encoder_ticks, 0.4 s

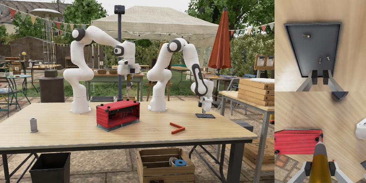R joints 18 -16 41 131 12 63 -164, 281 55 1093, -3 -2 -100, -59 81 0, 34. L joints -23 21 -27 147 34 21 -5, 290 709 800, -1 -7 -100, 98 -22 0, 11. Camera 1767 -81 1281, -97 14 -19, 13 99 2
2257,1864,2512,3544,2189,2769,181,34,1783,2289,1737,3725,2440,2282,1991,11

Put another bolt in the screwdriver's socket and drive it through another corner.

2260,1857,2508,3548,2194,2770,176,24,1782,2289,1738,3725,2440,2282,1990,11
